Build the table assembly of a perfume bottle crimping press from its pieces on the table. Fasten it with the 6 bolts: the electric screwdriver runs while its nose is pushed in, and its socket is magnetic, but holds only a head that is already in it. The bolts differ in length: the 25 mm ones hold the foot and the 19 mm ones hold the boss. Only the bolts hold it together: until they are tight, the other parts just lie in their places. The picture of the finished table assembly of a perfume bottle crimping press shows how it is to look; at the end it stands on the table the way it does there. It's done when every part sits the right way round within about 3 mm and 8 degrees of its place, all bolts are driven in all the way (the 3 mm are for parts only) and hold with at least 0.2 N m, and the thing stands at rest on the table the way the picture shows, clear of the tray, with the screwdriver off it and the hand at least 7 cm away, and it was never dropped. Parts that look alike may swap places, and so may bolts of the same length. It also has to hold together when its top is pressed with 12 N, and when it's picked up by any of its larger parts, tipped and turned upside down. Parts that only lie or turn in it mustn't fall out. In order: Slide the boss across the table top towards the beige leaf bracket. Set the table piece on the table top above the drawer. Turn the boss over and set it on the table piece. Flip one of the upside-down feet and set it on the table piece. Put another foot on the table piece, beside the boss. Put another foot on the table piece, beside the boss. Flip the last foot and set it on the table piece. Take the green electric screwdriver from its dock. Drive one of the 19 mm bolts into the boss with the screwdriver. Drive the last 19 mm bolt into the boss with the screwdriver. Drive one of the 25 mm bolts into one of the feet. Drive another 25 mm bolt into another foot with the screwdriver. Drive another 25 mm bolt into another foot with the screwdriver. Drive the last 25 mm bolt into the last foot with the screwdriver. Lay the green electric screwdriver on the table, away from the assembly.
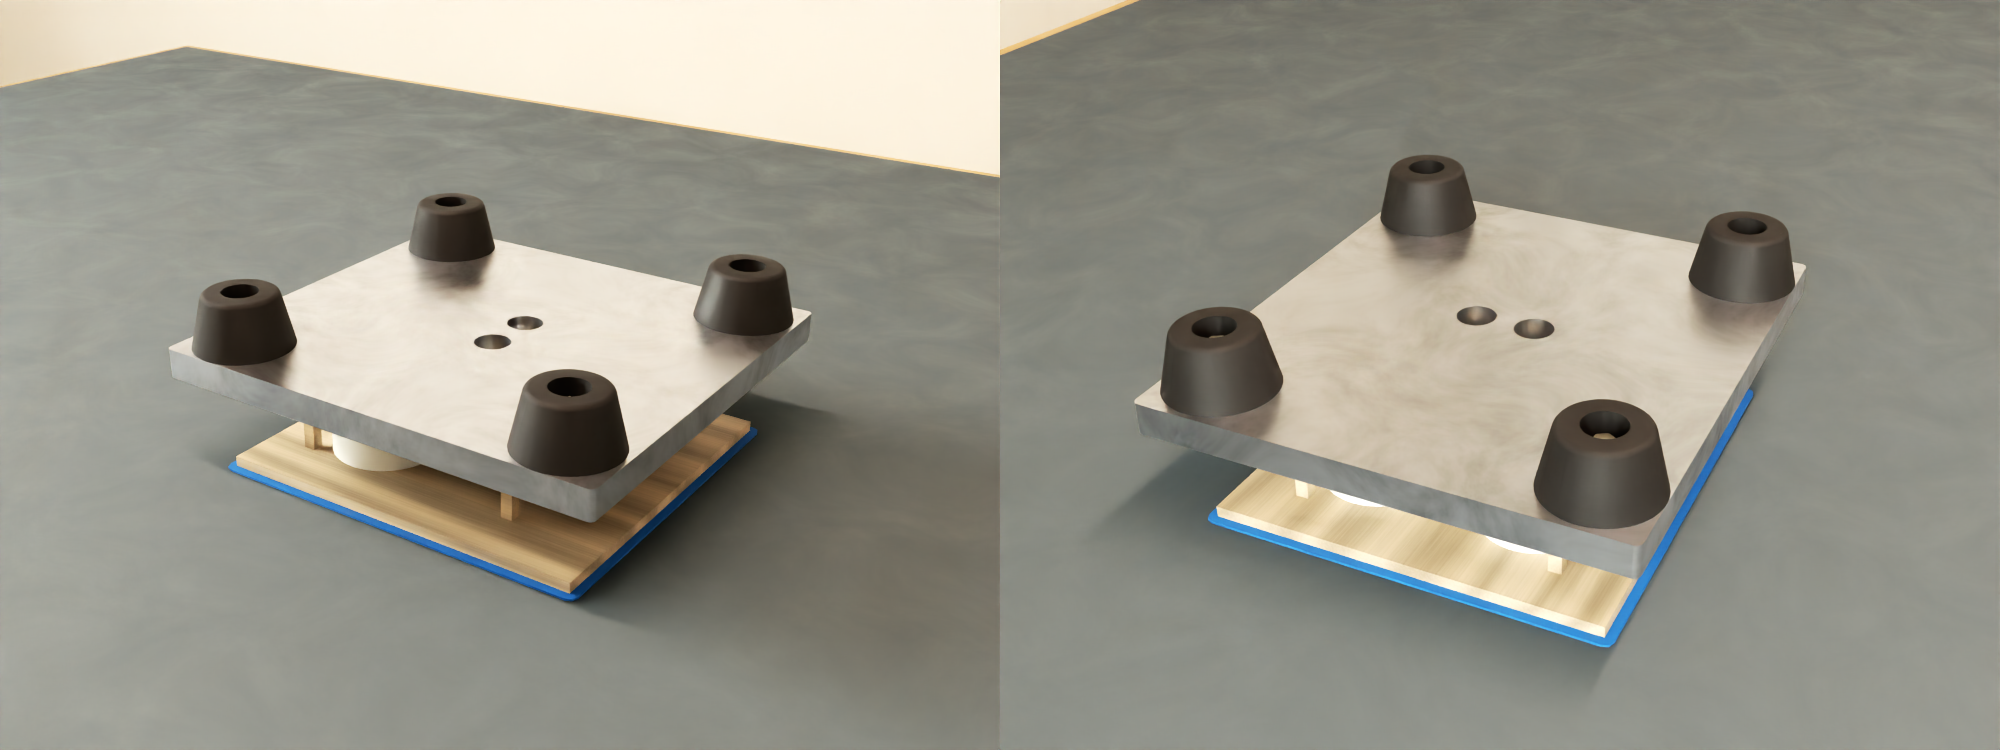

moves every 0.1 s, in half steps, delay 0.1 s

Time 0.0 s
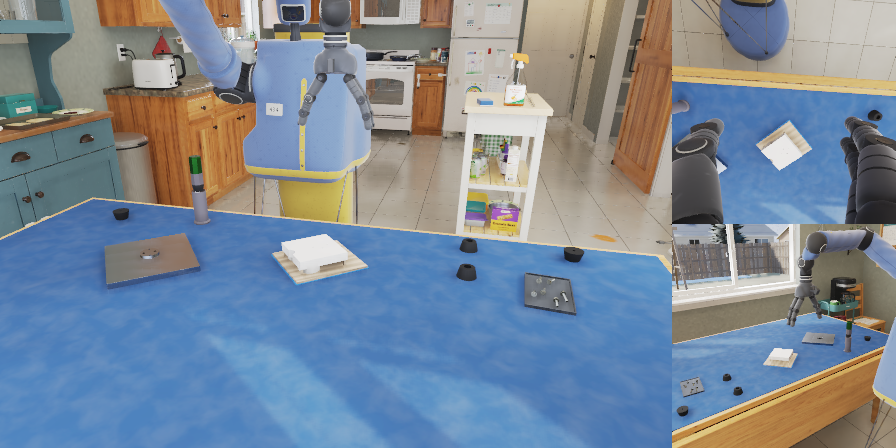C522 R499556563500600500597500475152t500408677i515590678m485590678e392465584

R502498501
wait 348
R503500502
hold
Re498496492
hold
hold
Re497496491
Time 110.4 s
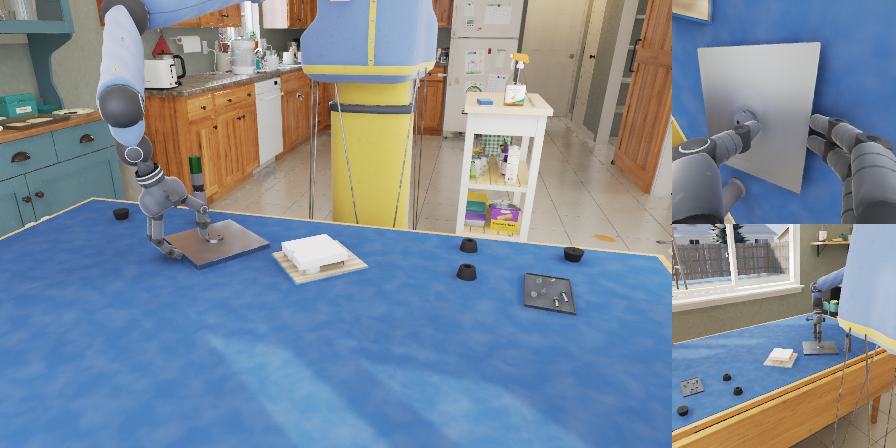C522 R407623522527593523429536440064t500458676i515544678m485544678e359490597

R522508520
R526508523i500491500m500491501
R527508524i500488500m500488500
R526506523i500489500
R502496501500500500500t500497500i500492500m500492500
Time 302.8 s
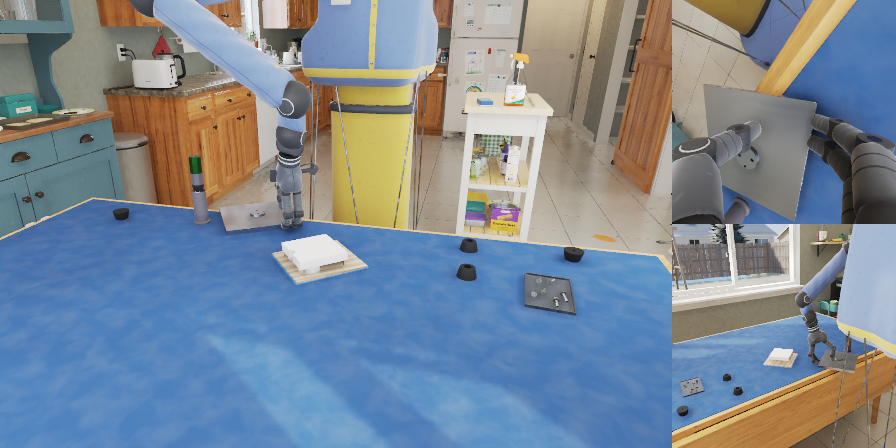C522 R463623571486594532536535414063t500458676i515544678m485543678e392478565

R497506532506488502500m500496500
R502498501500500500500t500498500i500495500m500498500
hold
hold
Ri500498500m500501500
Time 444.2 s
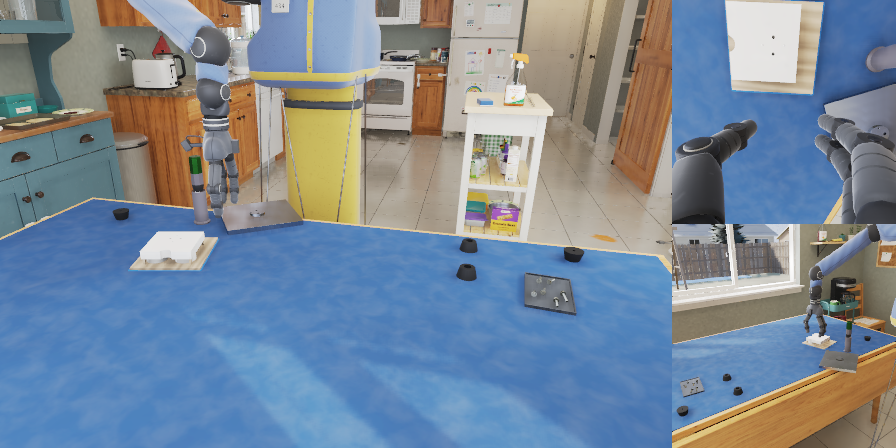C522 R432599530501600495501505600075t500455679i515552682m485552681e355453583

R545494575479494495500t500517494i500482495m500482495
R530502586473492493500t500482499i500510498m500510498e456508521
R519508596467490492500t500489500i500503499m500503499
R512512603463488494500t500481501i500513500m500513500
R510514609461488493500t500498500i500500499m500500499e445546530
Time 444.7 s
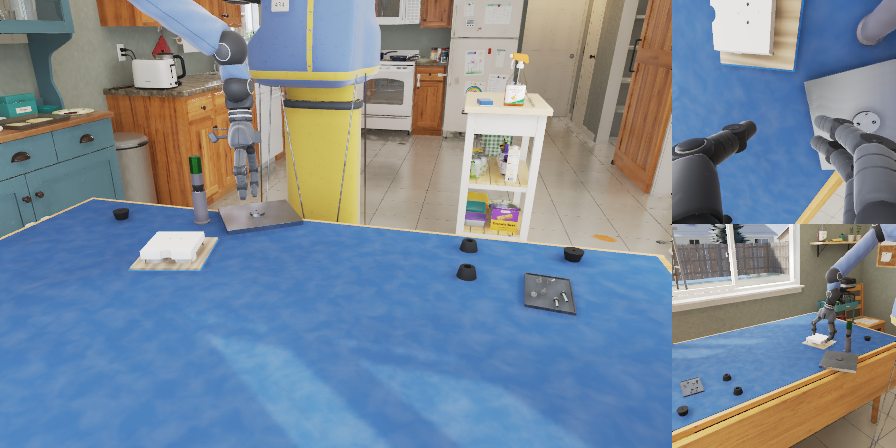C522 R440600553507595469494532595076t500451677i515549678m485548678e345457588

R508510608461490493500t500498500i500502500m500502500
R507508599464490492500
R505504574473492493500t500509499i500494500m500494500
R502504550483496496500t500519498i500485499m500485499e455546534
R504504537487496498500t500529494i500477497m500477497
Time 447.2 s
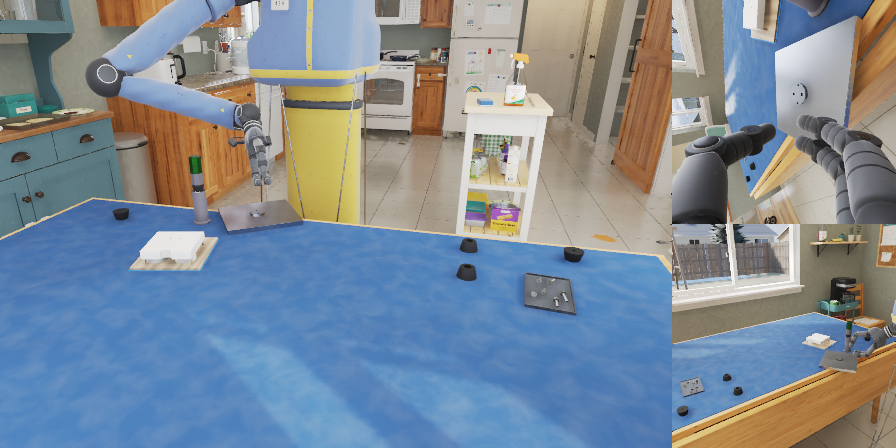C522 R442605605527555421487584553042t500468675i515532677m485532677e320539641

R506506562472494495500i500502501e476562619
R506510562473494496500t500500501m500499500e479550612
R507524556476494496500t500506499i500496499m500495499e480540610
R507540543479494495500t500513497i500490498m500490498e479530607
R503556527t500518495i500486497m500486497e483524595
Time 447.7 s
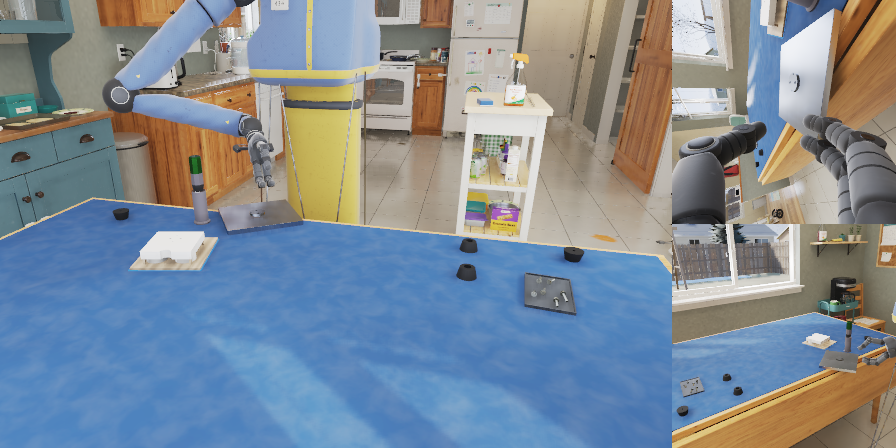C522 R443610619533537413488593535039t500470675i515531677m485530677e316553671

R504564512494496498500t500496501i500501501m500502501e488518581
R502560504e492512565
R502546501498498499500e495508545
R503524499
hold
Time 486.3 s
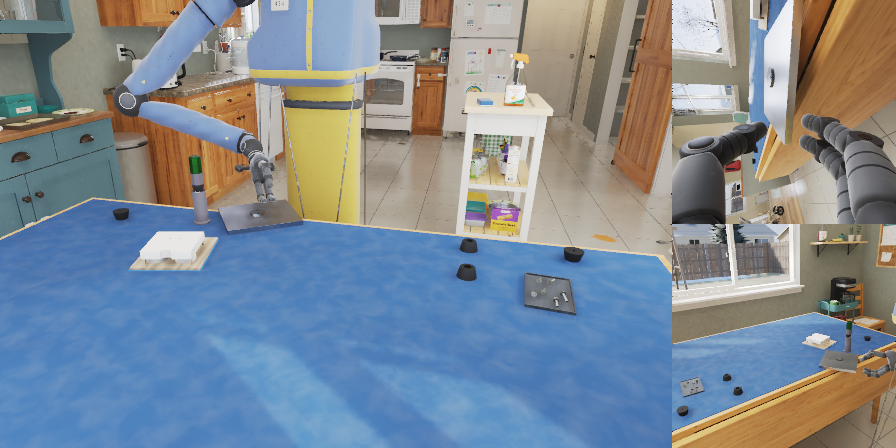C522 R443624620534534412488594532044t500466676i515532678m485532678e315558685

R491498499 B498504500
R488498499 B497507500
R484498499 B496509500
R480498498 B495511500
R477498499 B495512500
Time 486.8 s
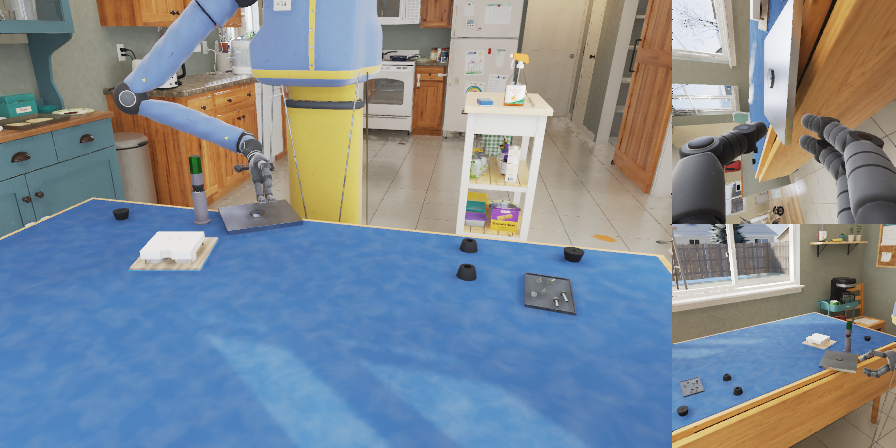C522 R443624620534534412488594532044t500466676i515532678m485532678e316554687

R474498499 B495513500
R471498497 B494514500
R471498497 B494514500
R473498496 B494514500
R475498497e480474501 B494513500
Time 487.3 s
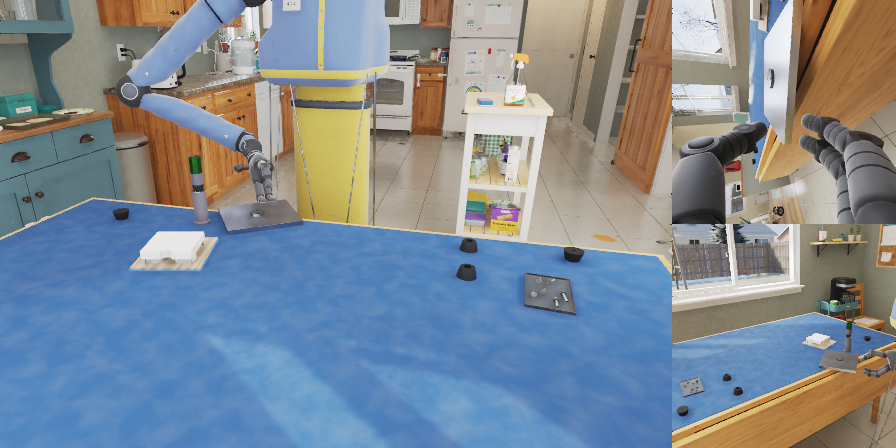C522 R443624620534534412488594532044t500466676i515532678m485532678e318548690

R478498497 B495511500
R482498498 B496510500
R487498498 B497508501
R491498499 B498505501
hold
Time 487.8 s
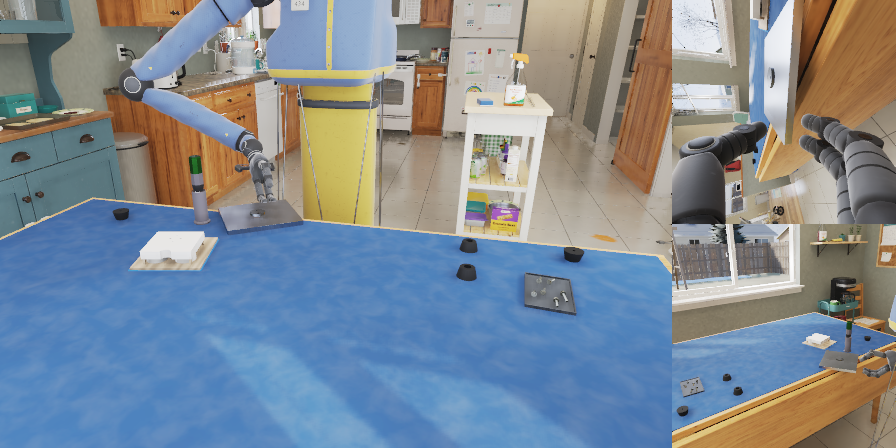C522 R443624620534534412488594532044t500466676i515532678m485532678e320544691

hold
R501498503
hold
hold
hold
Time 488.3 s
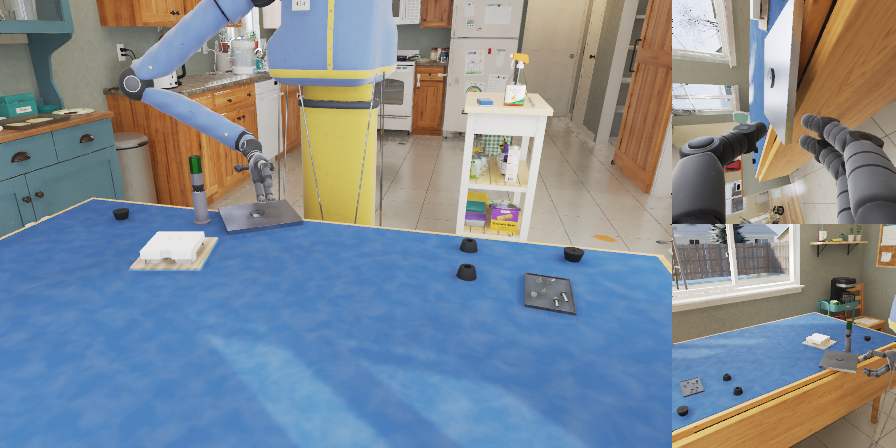C522 R443624620534534412488594532044t500466676i515532678m485532678e320544691

hold
hold
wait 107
Rt500501500i500499500m500498500
R510504490t500502500i500498500e501504506
R518510474t500508498i500493498m500493498e508514513
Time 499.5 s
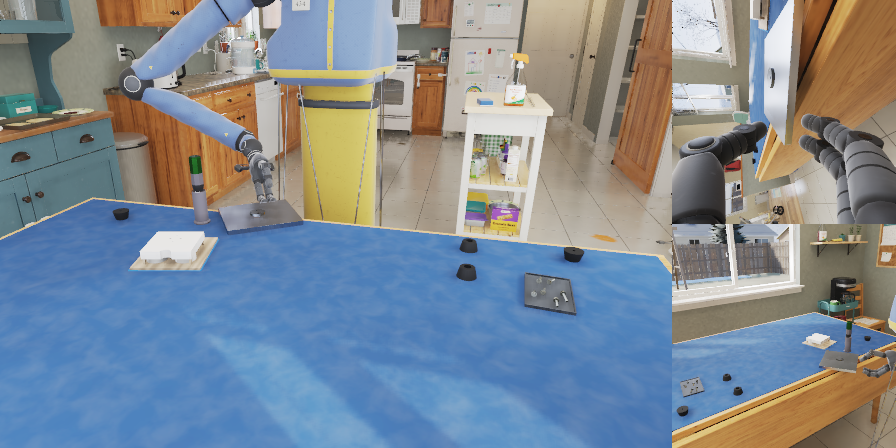C522 R444624619534534412488594532042t500467676i515531678m485531678e320545691

R520512468t500515496i500488497m500488497
R518510471t500519494i500484496m500484496
R514508473t500497502i500502501m500502501
R513508475t500492504
R511506474t500489504i500509503
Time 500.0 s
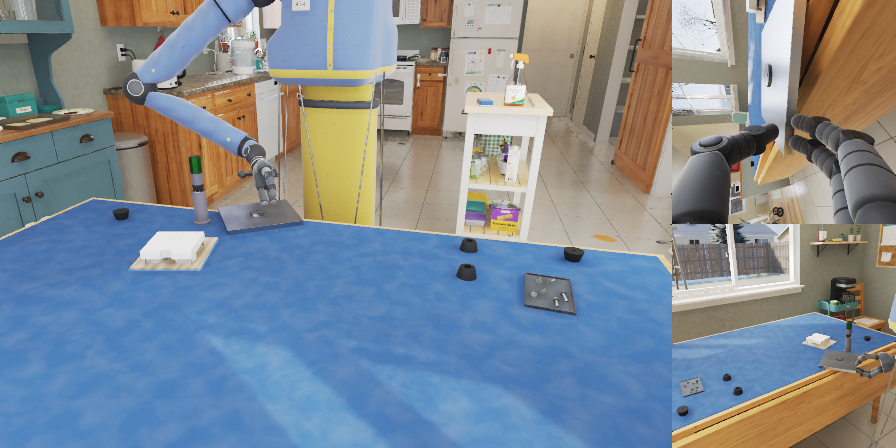C522 R447628611534534412488594532027t500475675i515524677m485524677e324548689

R511506476i500504502m500505502
R507504486i500501501m500501501
hold
hold
Rt500504501i500494500m500494500
Rt500504501
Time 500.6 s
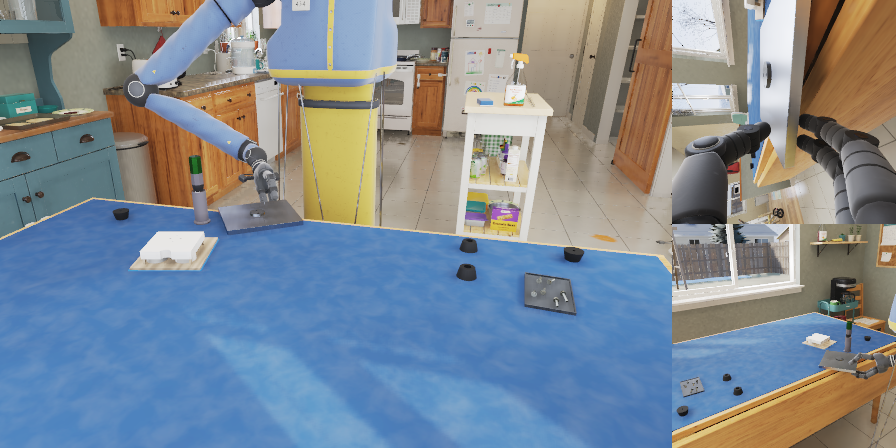C522 R449629608534534412488594532034t500471676i515528678m485528678e325549687

Rt500505500i500494500m500494500
Rt500506500i500494500m500494500
Rt500506500i500494500m500494500
Rt500506500i500494500m500494500
Rt500506500i500498500m500497500
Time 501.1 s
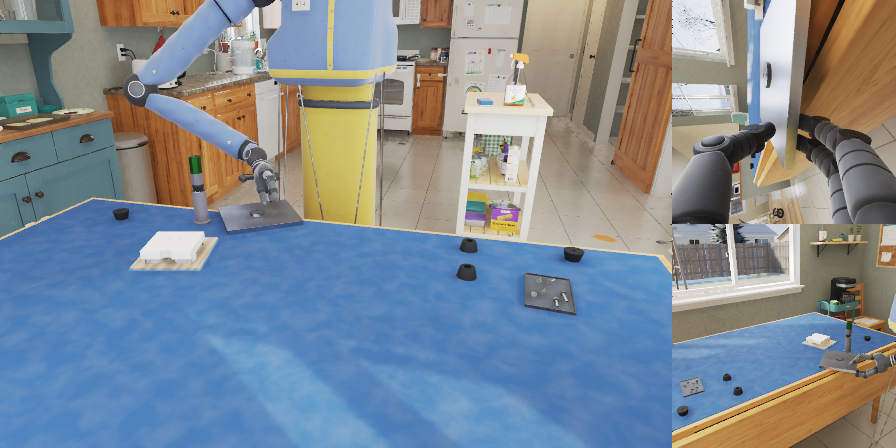C522 R449629608534534412488594532018t500479677i515519679m485519679e325549687

Rt500506499m500499499
Rt500506500i500500499
Rt500507497i500492497m500491497
Rt500518491i500482493m500482493
Rt500527485i500473489m500473489
Rt500529483i500473488m500473488
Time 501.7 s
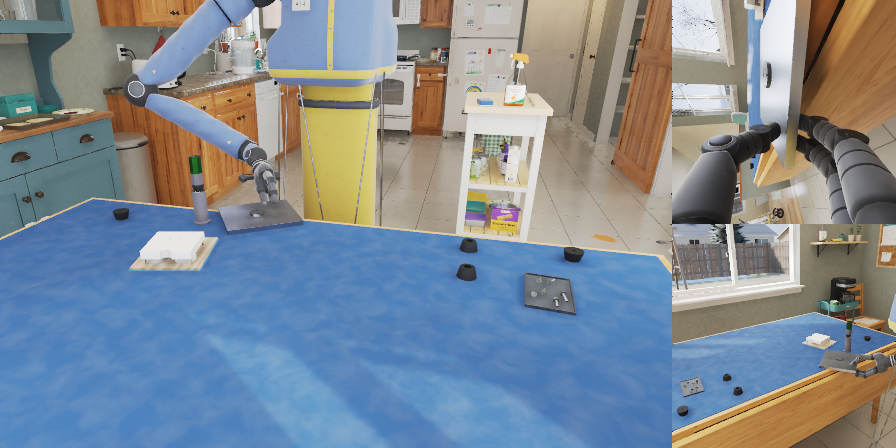C522 R449629608534534412488594532010t500485676i515517678m485517678e325549687

Rt500528484
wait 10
R503494502502500501500
R503480499511500505500
R503462495520500509500
R505444489528500512500t500527485
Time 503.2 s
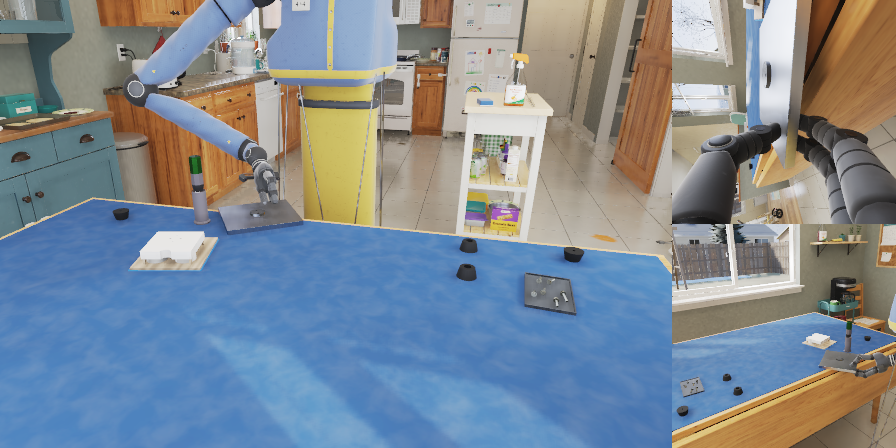C522 R449627607533539414486592536008t500487675i515517678m485517678e323546686

R506430487533500513500
R508424481535500512500e468430444
R511426476535500512500e471426436
R512438479528498512500e476438454
R510452482519498508500e481448468
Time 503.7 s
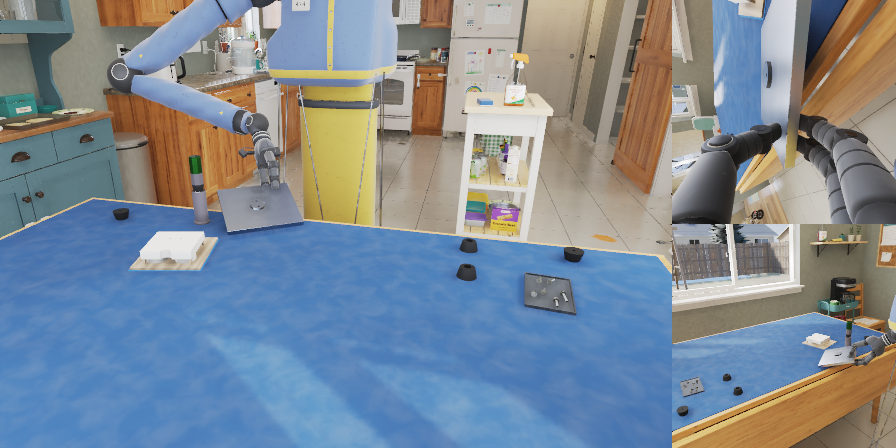C522 R451611603527565429477576561008t500487675i515517678m485517678e317532674

R509462484514500505500
R510464485514500505500t500526486
R510466485514498505500
R513468485514498505500
R512470486512500504500e511414396
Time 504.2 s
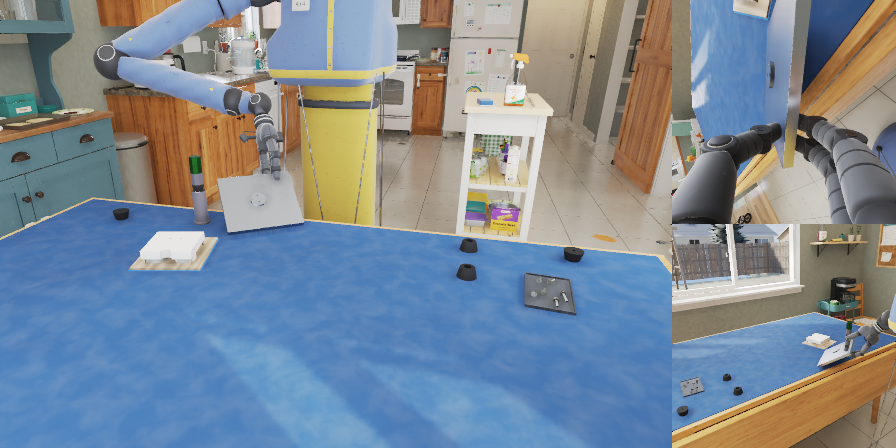C522 R453604599524575438474566570008t500487675i515517678m485517678e315518658

R511472488512498504500e523410382
R508472488514498505500e535406379
R506472487513500506500e543412384
R507468483513500506500t500527485i500475489
R511466476517500507500
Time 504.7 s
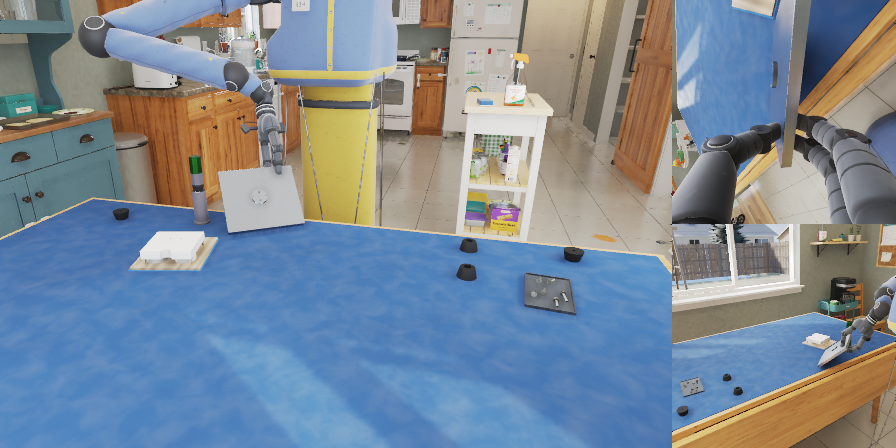C522 R455598594522581445471559576008t500487675i515517678m485516678e324499630

R515458464522500510500
R517456454525500513500
R521456442528502512500e577398405
R523458435530502513500m500475489e573410422
R525464432530502513500e570426437
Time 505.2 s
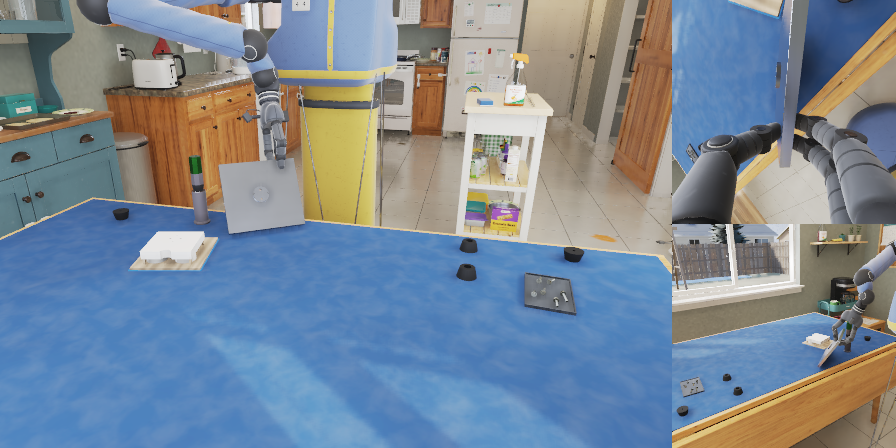C522 R459589583516592463467540586007t500487675i515517678m485516678e345475603

R527472433530500513500e567444449
R525480439528500512500e565460455
R521486444528500512500m500476489e562470460
R519488448526500511500t500528484e563472461
R516490453523500509500e560462466
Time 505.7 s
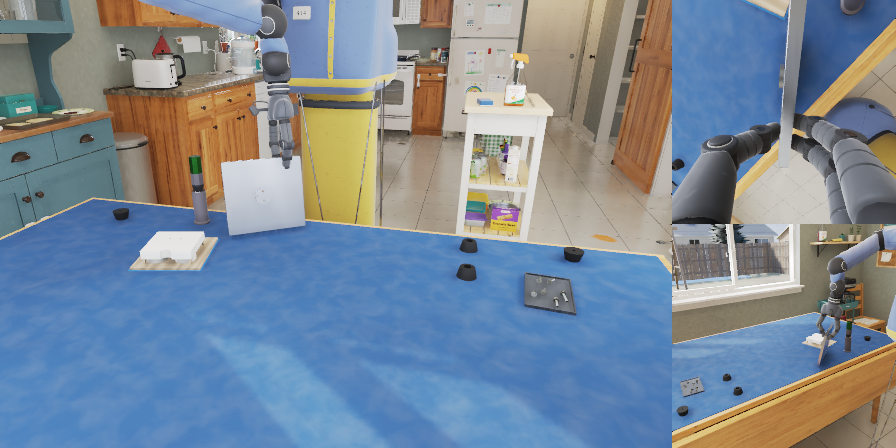C522 R464585568505599489464512593007t500486676i515516678m485516678e362463590

R506488470517500504500e535462481
R495484482509500497500e504470498
R490482490505502493500
R488482489502504494500
R494484484501510496500
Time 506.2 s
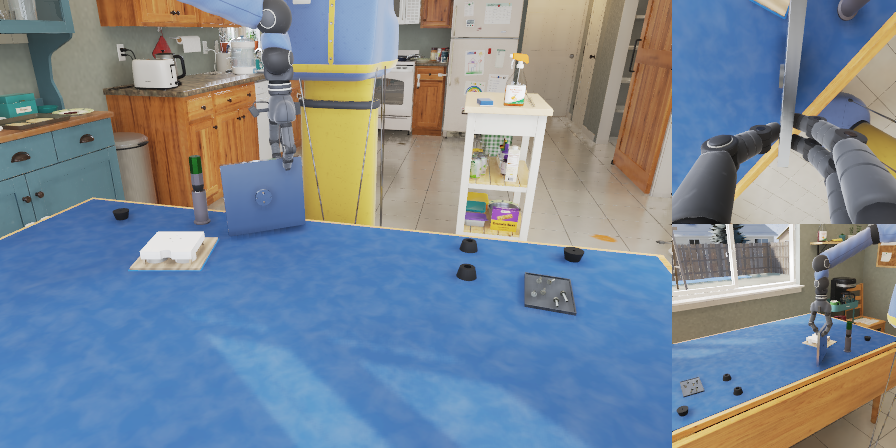C522 R464583562505600502465499594007t500486676i515516678m485516678e364457589

R501486474499516497500
R511490464498526499500e505506496
R512492455498534499500
R510492451498536499500
R507490451499536502500m500477490e515508493
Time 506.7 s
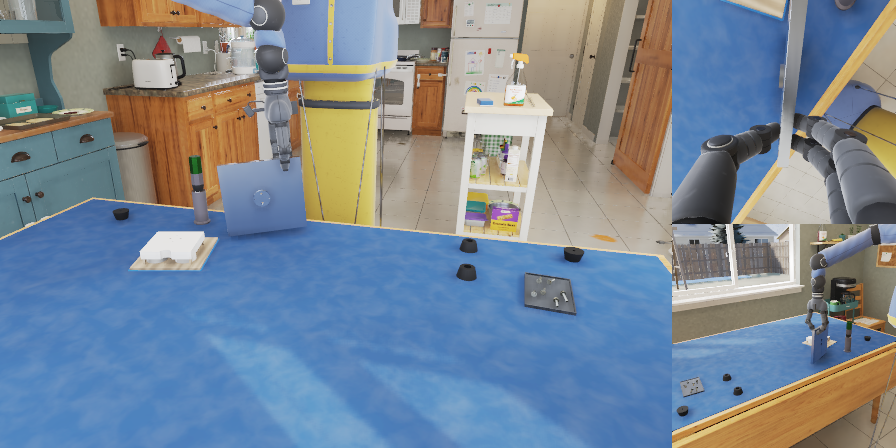C522 R465582553508600502486499599007t500486676i515516678m485516678e365459588

R504492452499538502500e516508491
R502492451497538501500
R497492452497538501500
R491488450497538501500
R491490453498536499500e508508496
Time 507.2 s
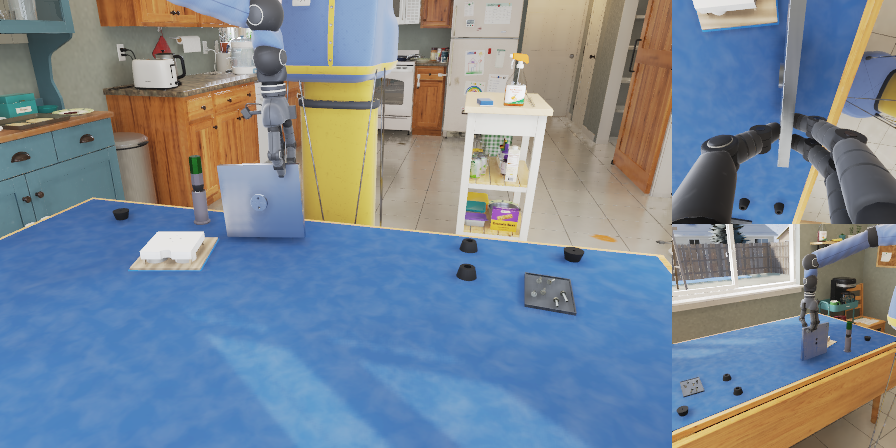C522 R464582539507600499522499598007t500486676i515516678m485516678e368462587

R489490453498536499500
R484490453497538501500
R480490455499538502500
R476488457499538502500
R475488459497538501500
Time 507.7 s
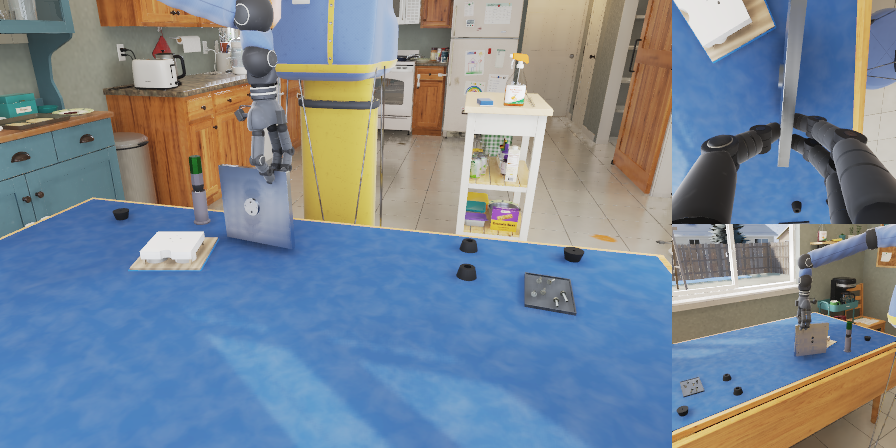C522 R459582526507600497554499584007t500486676i515516678m485516678e369465587

R471488461497536501500
R467488463499536502500e498506499
R465488466499538502500
R464488468499538502500e493508503
R460488470499538502500e492504504
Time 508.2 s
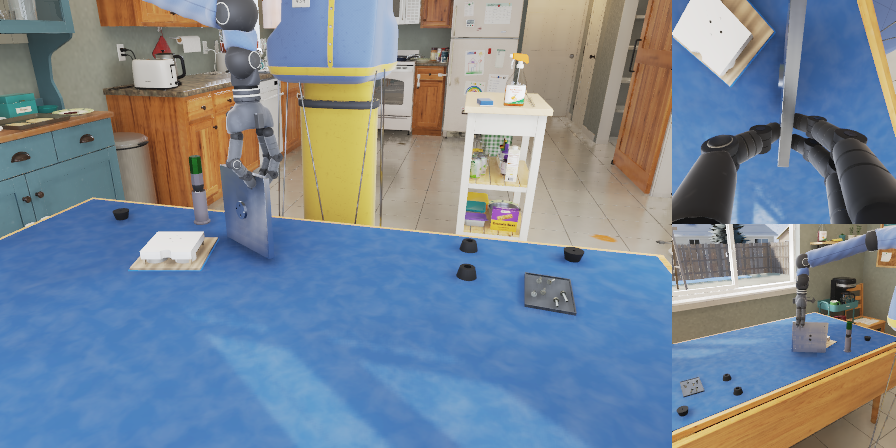C522 R450582515505600494580500560007t500486676i515516678m485516678e367467588

R459492474500536500500
R456492479500536500500e488504506
R454492483499538502500e491486503
R451490486499538502500e491476503
R451490490499536502500e488488506
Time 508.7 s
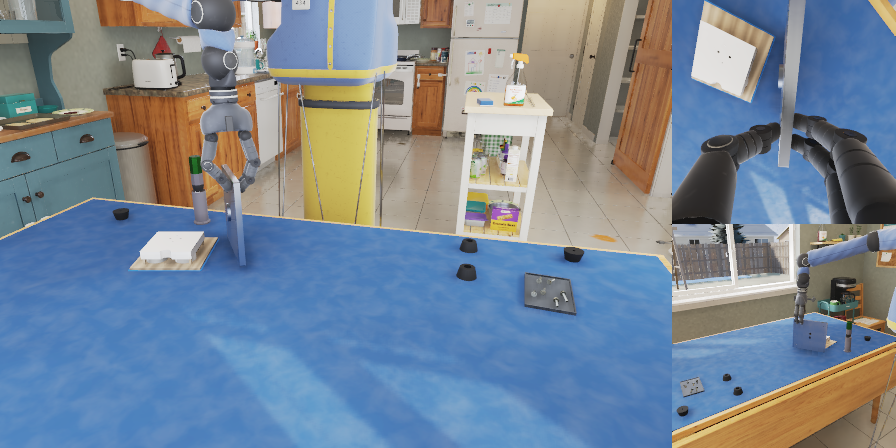C522 R438582509503600493596500529007t500486676i515516678m485516678e363465589

R454488493499534502500
R462492496500530500500e488506506
R472494495502522501500e498500499
R483496493503514502500e513490492
R495498489504506501500e526488484
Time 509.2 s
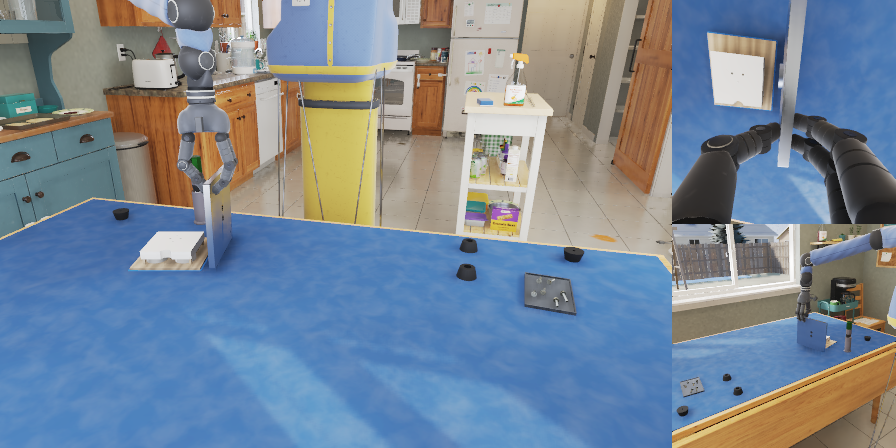C522 R427583506501600494600499502007t500486676i515516678m485516678e361464591

R501500488507502500500e535486481
R501504488509500501500e540494477
R502504489506500502500e539496478
R501498496
hold
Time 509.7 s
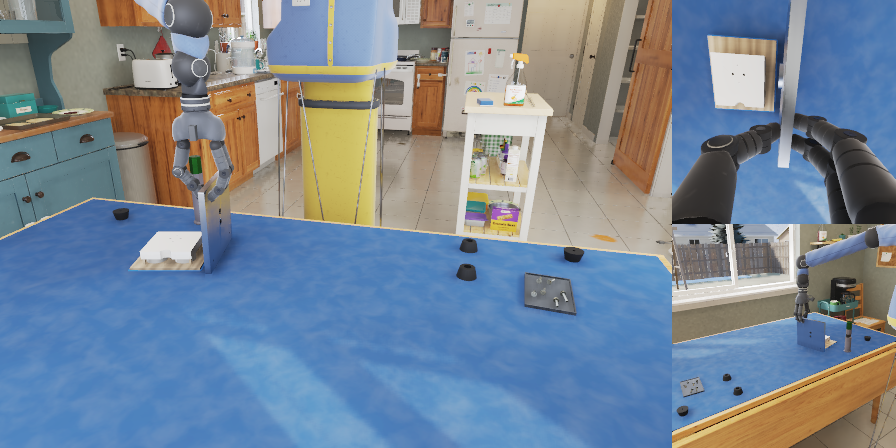C522 R426585503500600500600500500007t500486676i515516678m485516678e368461587

hold
hold
R502494501502500501500
hold
hold
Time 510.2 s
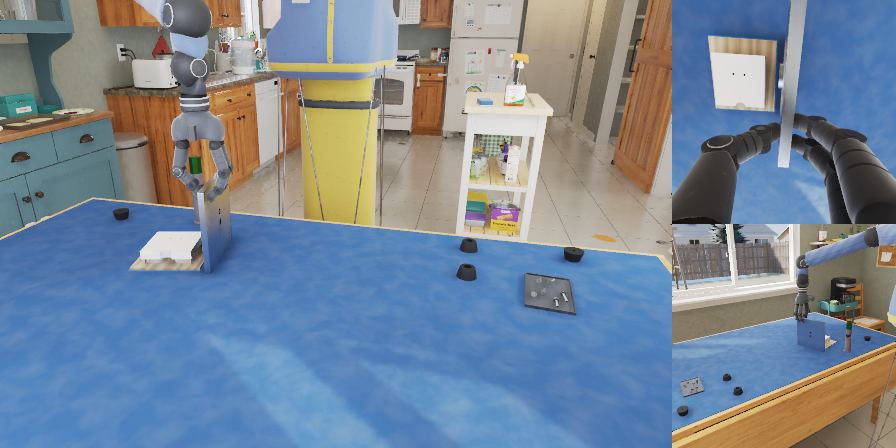C522 R426585503500600500600500500007t500486676i515516678m485516678e368461587

hold
hold
hold
hold
hold
hold
hold
hold
hold
hold
hold
hold
hold
hold
Rt500529483
hold
hold
hold
hold
hold
hold
hold
hold
hold
Rm500477490
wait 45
Rm500478490
hold
hold
hold
hold
hold
hold
hold
hold
hold
hold
hold
hold
hold
hold
hold
hold
hold
hold
hold
Rm500478491
hold
hold
hold
hold
R503504502t500516493i500487495m500488496
Rt500499500i500499500m500499500
Rt500498500i500501500m500501500
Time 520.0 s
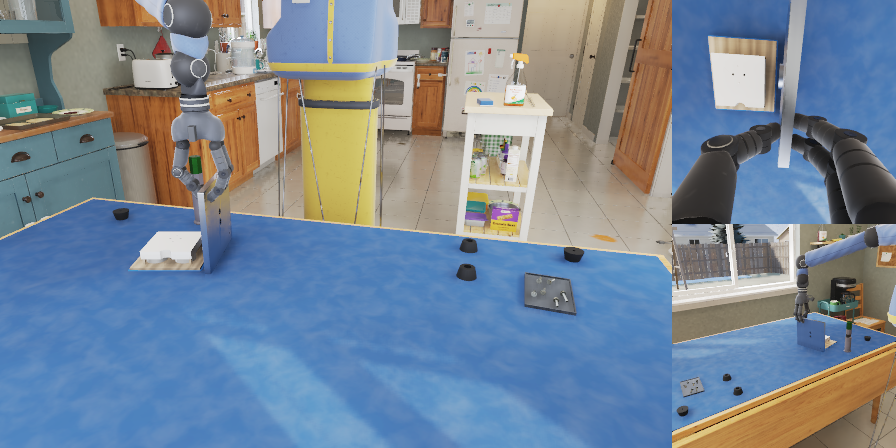C522 R426585503501600500600499500009t500486676i515517678m485516678e368461587

Rt500498500i500503500m500503500
R502504501t500498500i500504500m500504500
Rt500492500i500508500m500508500
Rt500489500m500507500
Rt500488500
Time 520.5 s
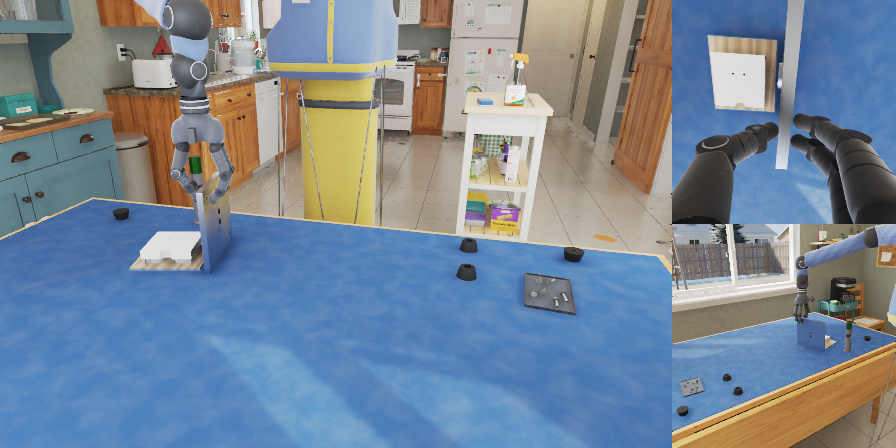C522 R426586503500600500600500500024t500477676i515524679m485523678e369462587

Rt500494500
Rt500499501
R501498516t500502500
R503500538
R501502554t500501500
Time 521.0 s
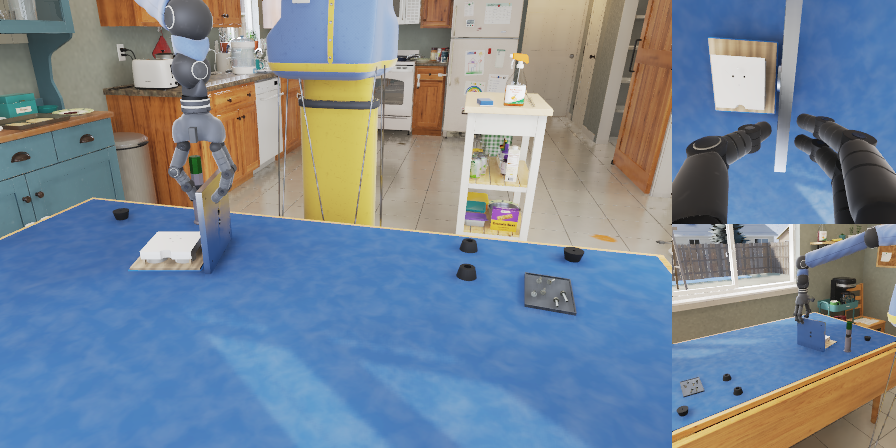C522 R426586506500600500600500500031t500472676i515526679m485525678e366462588

R502500560
R502498557
R504498551500500500500
R504500537
R505498518
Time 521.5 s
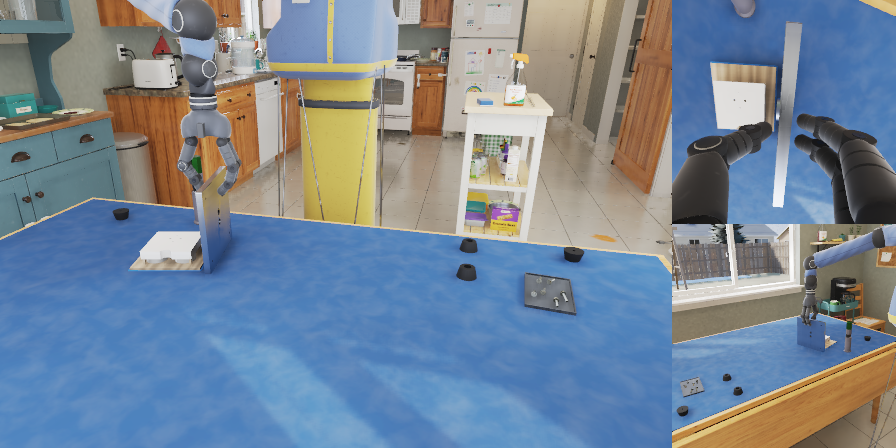C522 R426586520500600499600500500031t500473677i515526679m485526678e356463594

hold
hold
Rt500505500i500494500m500494500
hold
Rt500505500i500494500m500494500
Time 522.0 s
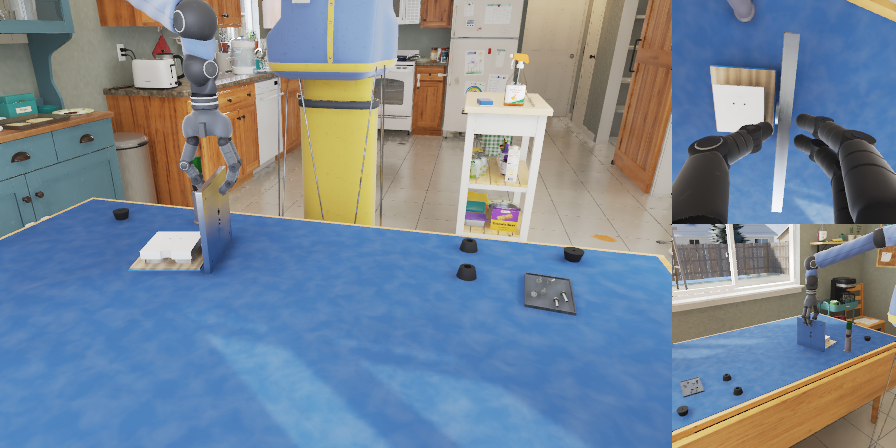C522 R426586520500600500600500500024t500476677i515522679m485522679e356463594

Rt500505500i500493499m500494499
Rt500505500i500494499m500494499
R502498501t500505500i500494500m500494500
Rt500505500i500495500m500495500
Rt500501500i500499500m500501500
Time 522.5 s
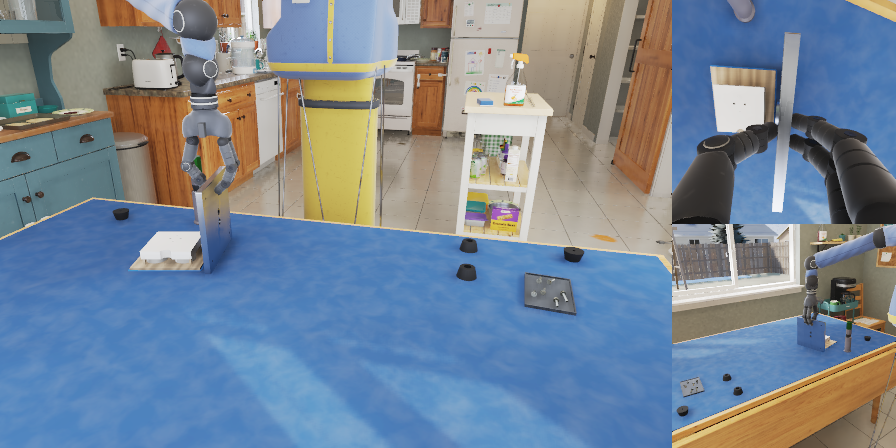C522 R426586520500600500600500500011t500482677i515515679m485515679e356463594

Rt500511495i500491496m500492496
Rt500522489i500483492m500483492
Rt500530483i500476488m500476489
hold
Rt500529485
Rt500528485
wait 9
Ri500476489
R496496502499500497500
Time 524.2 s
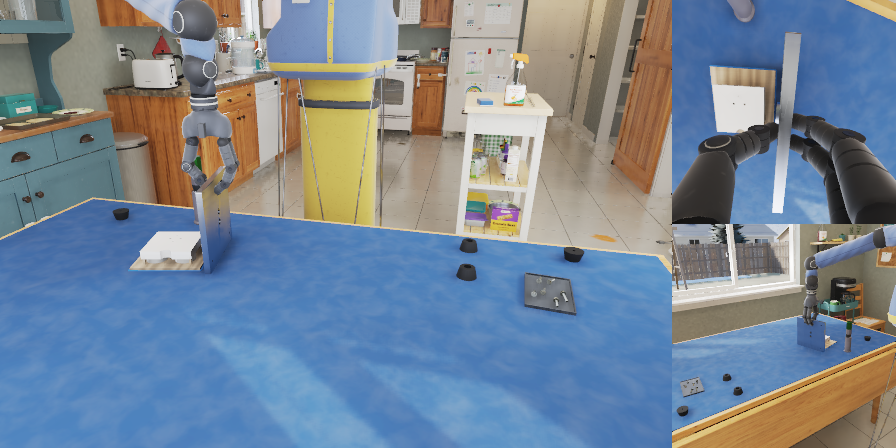C522 R426587520500600500600500500007t500484676i515514678m485514677e356463594

R474498502499500487500e463504525
R451500500499500477500
R435506499499500473500
R434510501499500473500
R440514500499500473500
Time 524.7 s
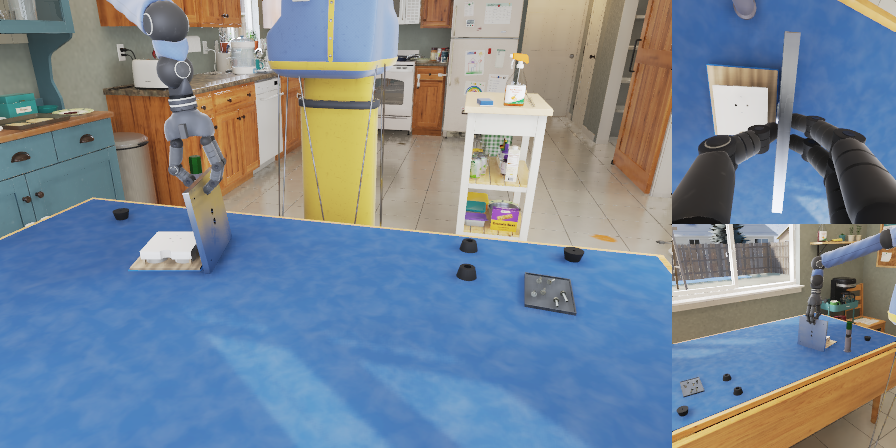C522 R416588521517599500599483500008t500484676i515514677m485513677e341466606

R442518499499500473500i500477489
R444522500499500473500
R446526501499500473500
R448530501499500473500i500478490m500479491
R453532501499500473500t500530484
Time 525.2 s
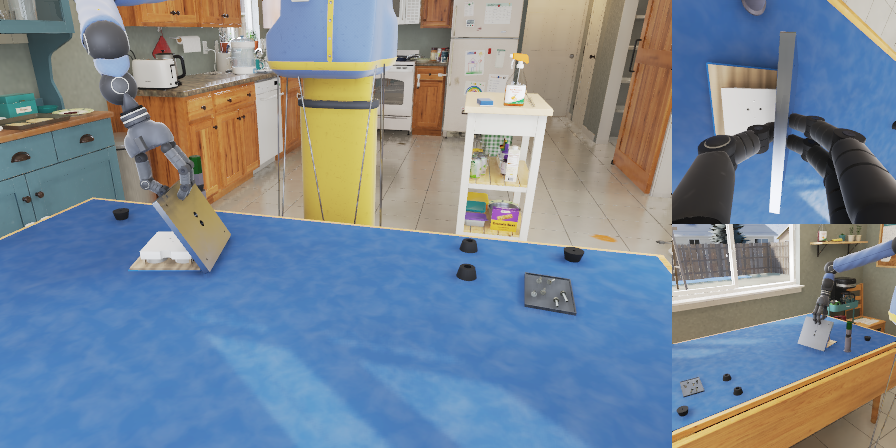C522 R401593521542591500591458500008t500483676i515513677m485513676e330476618

R456534501499500470500m500480491
R458538500499500470500
R461540500499500470500i500479491
R463540501499502470500e516546494
R466540503499502473500i500480491
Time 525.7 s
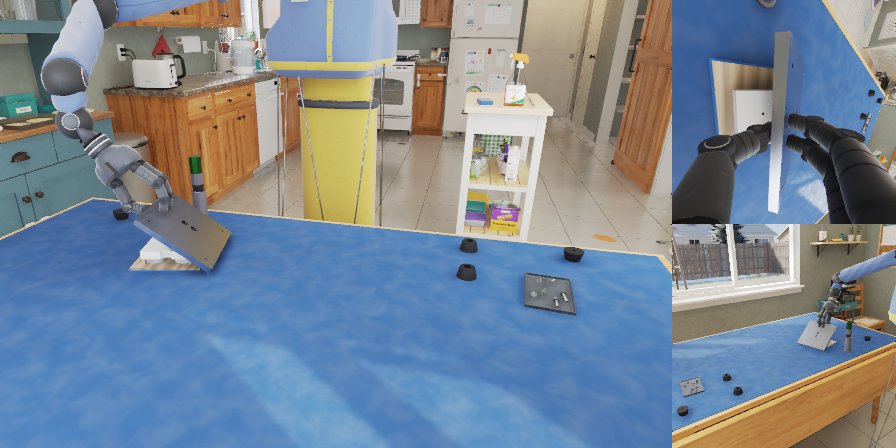C522 R390604520566575500575434501008t500482677i515512676m485512676e329488622

R473536503500500476500m500481492
R479528502499500480500
R484522501500502486500
R491512503500502493500t500533482i500481492
hold
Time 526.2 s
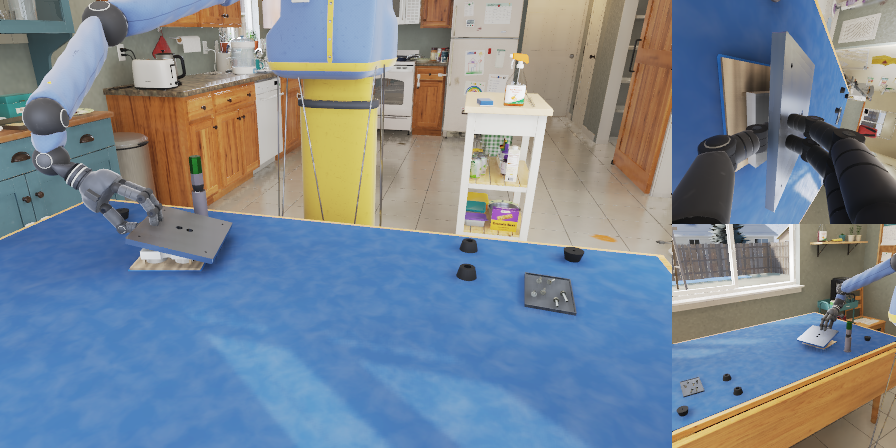C522 R385612520582558500558418500009t500481678i515512676m485512676e336497618

Rm500482493
hold
R496498502
hold
hold
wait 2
